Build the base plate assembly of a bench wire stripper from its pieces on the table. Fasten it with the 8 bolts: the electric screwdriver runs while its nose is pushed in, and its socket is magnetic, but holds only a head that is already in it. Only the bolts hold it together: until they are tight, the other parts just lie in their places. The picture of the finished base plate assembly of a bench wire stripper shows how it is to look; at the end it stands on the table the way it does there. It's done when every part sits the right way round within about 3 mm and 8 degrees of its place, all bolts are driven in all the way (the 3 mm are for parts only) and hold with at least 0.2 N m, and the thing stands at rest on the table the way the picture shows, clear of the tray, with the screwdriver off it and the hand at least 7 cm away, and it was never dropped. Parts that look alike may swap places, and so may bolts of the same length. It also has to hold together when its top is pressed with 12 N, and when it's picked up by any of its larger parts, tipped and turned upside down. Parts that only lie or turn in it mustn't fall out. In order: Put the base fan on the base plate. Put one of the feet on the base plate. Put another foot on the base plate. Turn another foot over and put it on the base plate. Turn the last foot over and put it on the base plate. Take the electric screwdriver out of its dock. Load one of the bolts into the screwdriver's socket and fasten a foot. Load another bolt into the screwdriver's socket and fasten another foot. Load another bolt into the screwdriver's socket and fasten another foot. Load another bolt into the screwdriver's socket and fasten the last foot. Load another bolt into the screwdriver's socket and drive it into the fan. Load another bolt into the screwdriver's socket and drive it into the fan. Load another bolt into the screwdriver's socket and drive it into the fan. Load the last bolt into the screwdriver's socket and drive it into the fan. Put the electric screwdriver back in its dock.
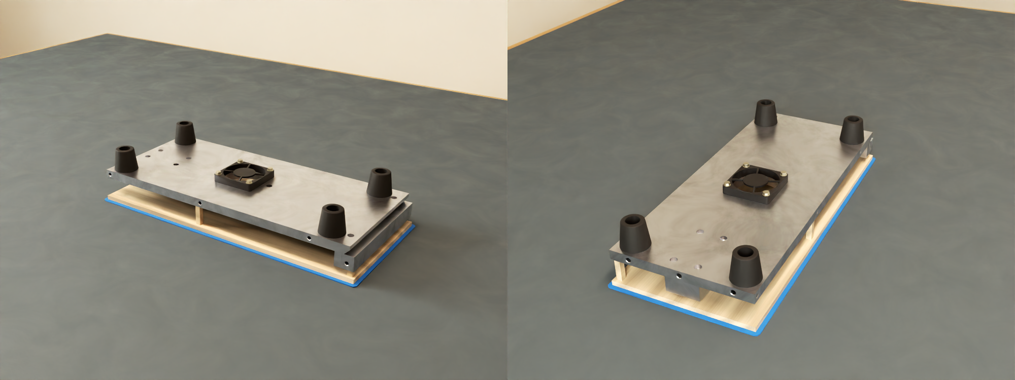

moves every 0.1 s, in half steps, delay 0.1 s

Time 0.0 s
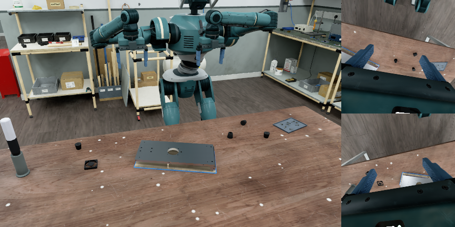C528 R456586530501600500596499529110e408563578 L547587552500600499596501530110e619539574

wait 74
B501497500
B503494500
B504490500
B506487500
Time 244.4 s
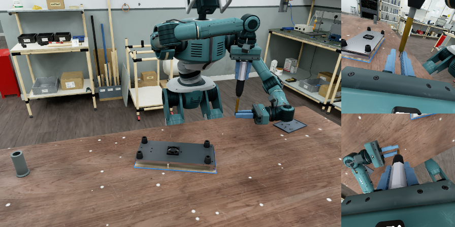C528 R574586497499600500400499506029e499542495 L573626495400507505505499600014e637620567

R487502492 L521498500
R470502484 L547496497500500500497
R446502475 L570498501502498493500
R434498471 L578506513505498484500
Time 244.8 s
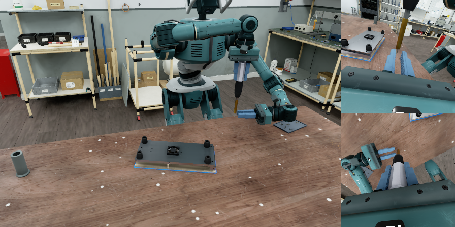C528 R571587495499600500400499506029e496542494 L577625495400507505505499600013e639619567

R422500466 L588514526509498470500
R421504464 L592522538513496456500
R423506464 L595524547515494449500
R421506464 L601526552516494446500
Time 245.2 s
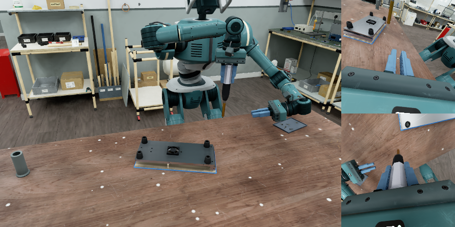C528 R556588488499600499400499506029e482544493 L595628499404527504502492600011e650612573

R419504463 L603528553516492446500
R419504463 L604526551515488447500
R421502462 L606524548513488448500
R421502462 L608522547511486448500
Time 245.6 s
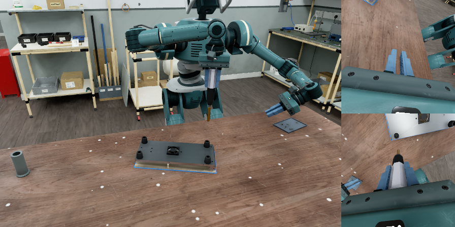C528 R539589480499600500400499506029e467547495 L616634510421561502490482598011e662601585

R420502460 L608520547510486446500
R421502462 L604520551509486449500
R418500461 L607516552508484447500
R421500462 L604512551504482448500
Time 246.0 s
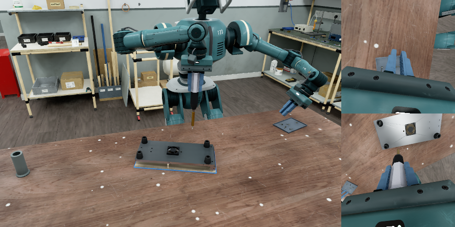C528 R522590472499600500400499506029e454550499 L639639520449586501472483595011e669590596

R417502464 L604510551503480449500
R415504464 L600510550503480451500
R415504464 L578526540502484460500
R416506462 L552548525501490470500
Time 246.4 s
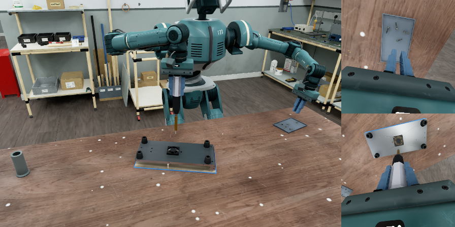C528 R505591464499600500400499506029e444553504 L660641531484599499454493589011e672580608

R420506460 L527558512500494481500
R421506462 L512552505
R421504464 L504532501501500496500
R419504463
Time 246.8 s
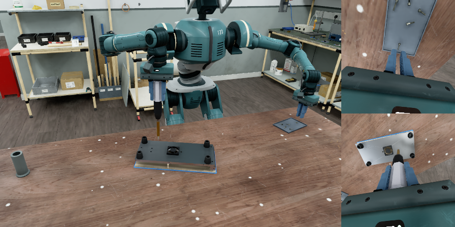C528 R488593456499600500400499506029e438555508 L668652535499600499449500586011e672580610

R428510466 L500502500500500500500
R443520474
R465528484
R487532492
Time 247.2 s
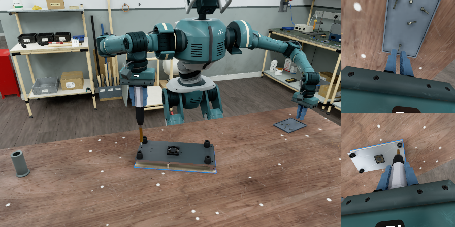C528 R473596449499600500400499506029e435557511 L668653535500600499449501586011e672581609

R499524498
hold
hold
hold
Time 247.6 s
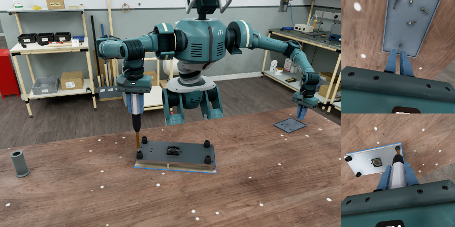C528 R471601447499600500400499506029e434559511 L668653535500600499449501586011e672581609

hold
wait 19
R500502500
R499508498
R499512498
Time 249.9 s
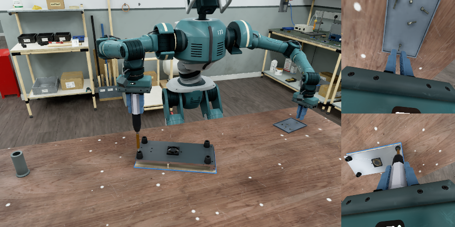C528 R471601447499600500400499506029e434559511 L668653535500600499449501586011e672581609

R499512498
R500510500
R500510500
R500510500
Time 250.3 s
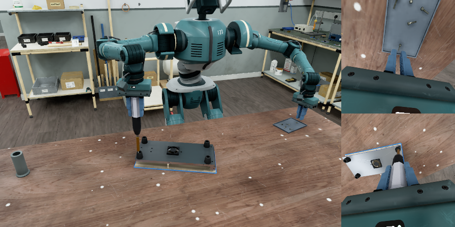C528 R471604447499600500400499506029e434560511 L668653535500600499449501586011e672581609

R500510500
R501508502
R501508502
R500508500
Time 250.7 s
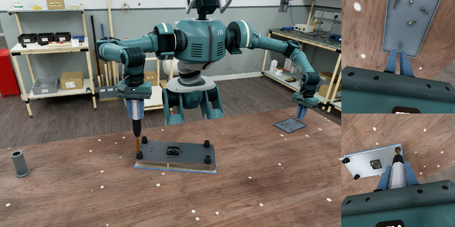C528 R471606447499600500400499506029e434560511 L668653535500600499449501586011e672581609

R500508500
hold
R500506500
hold
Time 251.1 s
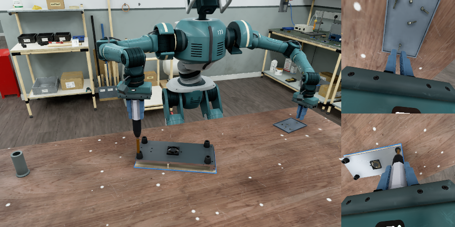C528 R471607447499600499400499506029e434560511 L668653535500600499449501586011e672581609

hold
Re501524497
hold
R500498500
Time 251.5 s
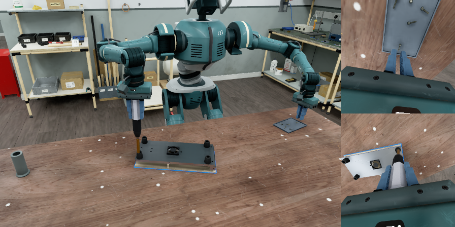C528 R471607447499600499400499506029e434562511 L668654535500600499449501586011e672582609

R498482501
R499474503 L500500500
R501464502
R503470501
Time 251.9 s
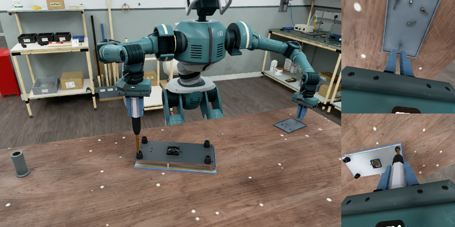C528 R470603447499600500400499506029e434563511 L668653535500600499449501586011e672582610

hold
hold
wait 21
R501500502
R503506503
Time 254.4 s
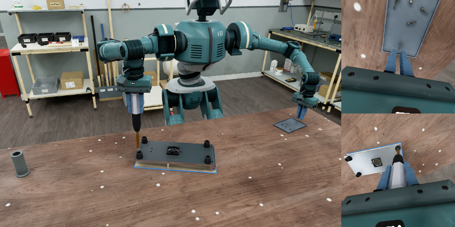C528 R471601447499600500400499506029e435562511 L668653535500600499449501586011e672582610

R505512503
R503512501
R501512502
R501512502
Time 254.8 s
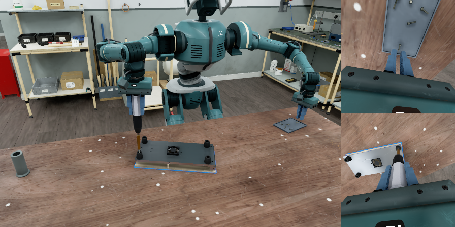C528 R471603448499600500400499506029e435562511 L668653535500600499449501586011e672582610

R500512500
R500508500
R500508500
R501508502
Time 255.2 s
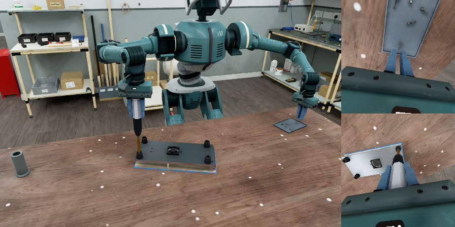C528 R471606448499600500400499506029e434563511 L668653535500600499449501586011e672582610

R500508500
R498508501
R498508501
R498508501
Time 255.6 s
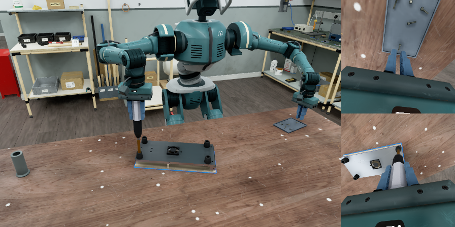C528 R471608448499600500400499506029e434564511 L668653535500600499449501586011e672582610

R498508501
R498510501
hold
hold
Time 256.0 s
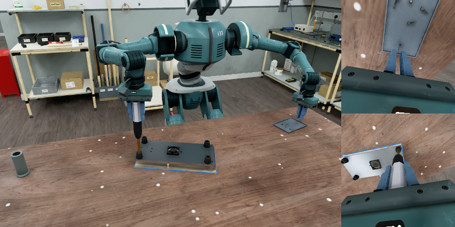C528 R471609448499600500400499506029e434564512 L668653535500600499449501586011e672582610

hold
R497508499
hold
hold
